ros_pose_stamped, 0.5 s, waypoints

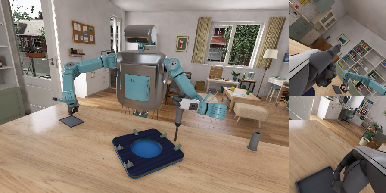R 375 -394 30, 2 -26 -96, -98 -20 4, 0, tips 18 39 107, 19 52 108, 7 44 67. L 428 287 294, -50 -86 8, -86 50 -4, 0, tips 65 -96 80, 22 -33 63, 5 -30 62. Base. Camera 1108 356 497, -91 -27 -30, -31 95 7
right_pose: {position: {x: 0.3747, y: -0.3941, z: 0.0299}, orientation: {x: 0.771, y: -0.623, z: 0.092, w: 0.098}}
right_gripper: {position: 0.0000}
right_thumb: {thumb_x: 0.0176, thumb_y: 0.0394, thumb_z: 0.1065}
right_index: {index_x: 0.0190, index_y: 0.0521, index_z: 0.1083}
right_middle: {middle_x: 0.0068, middle_y: 0.0438, middle_z: 0.0674}
left_pose: {position: {x: 0.4281, y: 0.2870, z: 0.2941}, orientation: {x: 0.325, y: -0.597, z: 0.379, w: 0.628}}
left_gripper: {position: 0.0000}
left_thumb: {thumb_x: 0.0647, thumb_y: -0.0956, thumb_z: 0.0795}
left_index: {index_x: 0.0218, index_y: -0.0334, index_z: 0.0634}
left_middle: {middle_x: 0.0047, middle_y: -0.0304, middle_z: 0.0625}
base: {forward: 0.0000, left: 0.0000, turn_left: 0.000}

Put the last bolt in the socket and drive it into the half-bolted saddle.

right_pose: {position: {x: 0.3574, y: -0.3855, z: 0.0616}, orientation: {x: 0.705, y: -0.686, z: 0.114, w: 0.140}}
right_thumb: {thumb_x: 0.0176, thumb_y: 0.0415, thumb_z: 0.1055}
right_index: {index_x: 0.0190, index_y: 0.0493, index_z: 0.1067}
right_middle: {middle_x: 0.0068, middle_y: 0.0438, middle_z: 0.0676}
left_pose: {position: {x: 0.4304, y: 0.2514, z: 0.3729}, orientation: {x: 0.326, y: -0.599, z: 0.378, w: 0.626}}
left_thumb: {thumb_x: 0.0645, thumb_y: -0.0958, thumb_z: 0.0795}
left_index: {index_x: 0.0215, index_y: -0.0357, index_z: 0.0614}
left_middle: {middle_x: 0.0047, middle_y: -0.0344, middle_z: 0.0577}
base: {forward: -0.0002, left: 0.0002, turn_left: 0.000}
